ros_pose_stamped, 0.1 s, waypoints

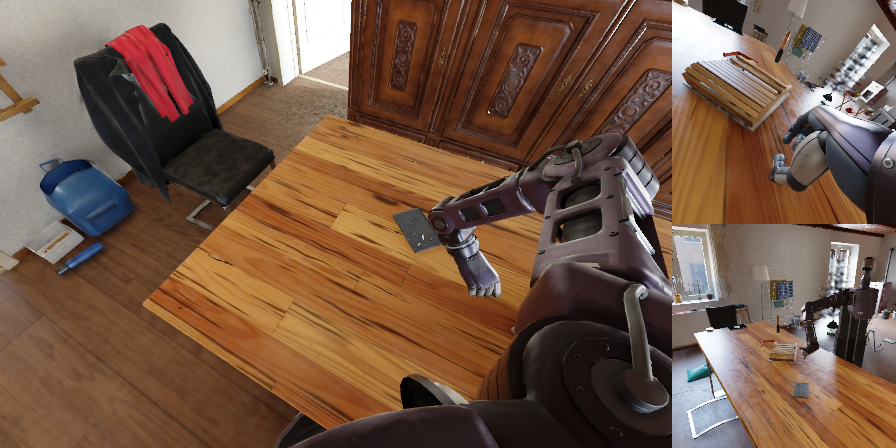R 248 -455 110, -14 -26 -96, -99 0 14, 9, tips 15 24 91, 14 55 92, 6 37 62, -9 34 55, -18 33 50. Base. Head -24 53. Camera 118 -34 735, 55 -24 -80, -41 -91 0
pose: {position: {x: 0.2484, y: -0.4551, z: 0.1100}, orientation: {x: 0.707, y: -0.691, z: 0.042, w: 0.141}}
gripper: {position: 0.0087}
thumb: {thumb_x: 0.0146, thumb_y: 0.0243, thumb_z: 0.0907}
index: {index_x: 0.0145, index_y: 0.0545, index_z: 0.0920}
middle: {middle_x: 0.0057, middle_y: 0.0368, middle_z: 0.0622}
ring: {ring_x: -0.0088, ring_y: 0.0339, ring_z: 0.0553}
little: {little_x: -0.0176, little_y: 0.0332, little_z: 0.0500}
base: {forward: 0.0000, left: 0.0000, turn_left: 0.000}
head: {pan: -0.419, tilt: 0.926}

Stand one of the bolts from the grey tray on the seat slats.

pose: {position: {x: 0.2575, y: -0.4619, z: 0.1087}, orientation: {x: 0.655, y: -0.728, z: 0.113, w: 0.168}}
gripper: {position: 0.0084}
thumb: {thumb_x: 0.0147, thumb_y: 0.0246, thumb_z: 0.0906}
index: {index_x: 0.0147, index_y: 0.0537, index_z: 0.0919}
middle: {middle_x: 0.0057, middle_y: 0.0368, middle_z: 0.0624}
ring: {ring_x: -0.0088, ring_y: 0.0338, ring_z: 0.0552}
little: {little_x: -0.0174, little_y: 0.0332, little_z: 0.0502}
base: {forward: -0.0001, left: -0.0001, turn_left: 0.000}
head: {pan: -0.415, tilt: 0.926}
